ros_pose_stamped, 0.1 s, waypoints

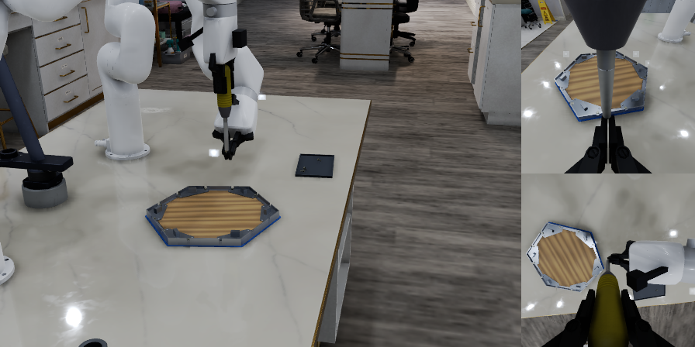R 409 160 270, 1 1 -100, 11 99 1, 34. L 408 188 90, 0 -85 -52, -100 0 0, 2. Camera 814 -1153 620, -22 89 -39, 97 23 -2
right_pose: {position: {x: 0.4093, y: 0.1602, z: 0.2701}, orientation: {x: 0.057, y: 0.998, z: 0.004, w: 0.004}}
right_gripper: {position: 0.0340}
left_pose: {position: {x: 0.4078, y: 0.1879, z: 0.0903}, orientation: {x: 0.619, y: -0.616, z: 0.344, w: 0.345}}
left_gripper: {position: 0.0019}

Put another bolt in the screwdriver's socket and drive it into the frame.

right_pose: {position: {x: 0.4097, y: 0.1605, z: 0.2692}, orientation: {x: -0.050, y: 0.999, z: 0.001, w: 0.004}}
right_gripper: {position: 0.0003}
left_pose: {position: {x: 0.4073, y: 0.1877, z: 0.0906}, orientation: {x: 0.618, y: -0.617, z: 0.342, w: 0.346}}
left_gripper: {position: 0.0000}
